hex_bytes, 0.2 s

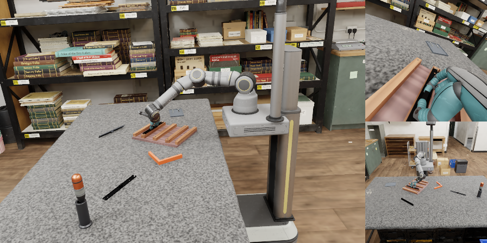R -221 713 1751, -34 91 24, 50 -4 87, 7, tips 15 25 90, 15 51 91, 5 38 52. Base. Camera 743, -2 36 93, 100 6 0

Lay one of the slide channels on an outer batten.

7F47EF80B800800800FFF800800800800800800800800800800800800
